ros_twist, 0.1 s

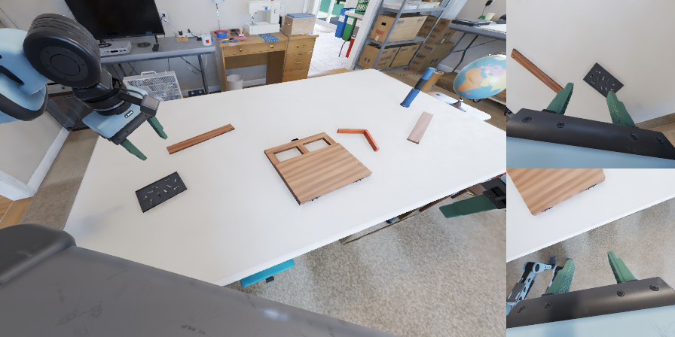R 415 -311 1003, 21 0 -98, 41 -91 8, 62. L 454 331 980, 18 0 -98, -95 27 -18, 62. Base. Head 13 50. Camera 204 17 1262, 63 14 -77, 22 -98 0

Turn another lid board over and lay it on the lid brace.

right_twist: {linear: {x: 0.000, y: 0.000, z: 0.000}, angular: {x: 0.00, y: 0.00, z: 0.00}}
right_gripper: {position: 0.062}
left_twist: {linear: {x: 0.168, y: 0.107, z: -0.105}, angular: {x: -0.16, y: 0.18, z: 0.93}}
left_gripper: {position: 0.062}
cmd_vel: {linear: {x: 0.000, y: 0.000}, angular: {z: 0.00}}
head: {pan: 0.00, tilt: 0.00}
